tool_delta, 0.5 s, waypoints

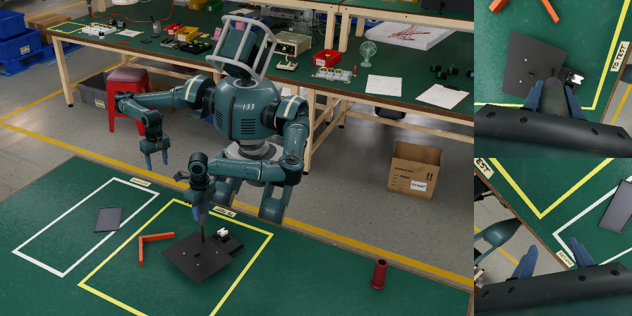R -330 1031 1594, 0 100 0, -81 0 -59, 60. L -133 1036 1283, 0 100 1, 63 0 77, 37. Base. Camera 1202, 0 53 85, 100 1 0

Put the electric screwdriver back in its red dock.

R500500500500500500500 L468513475500500500463 B500500500
